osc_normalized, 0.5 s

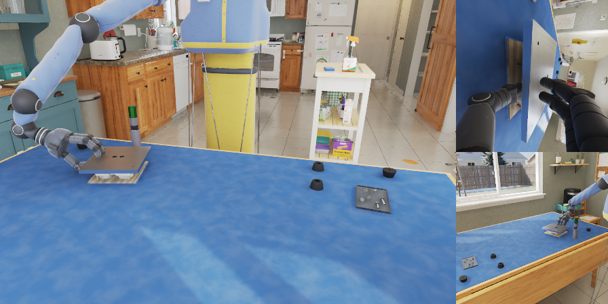R 871 -242 58, -24 87 -44, -11 42 90, 28, tips 0 -26 177, 15 25 178, -15 25 178. Base. Camera 1787 511 522, -89 -24 -38, -26 96 0

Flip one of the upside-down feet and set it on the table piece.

[0.011, -0.065, 0.002, 0.000, 0.000, 0.000, 0.60, 0.000, 0.000, 0.000, 0.000, 0.000, 0.000, 0.000, 0.000, 0.000, 0.000, 0.000, 0.000]
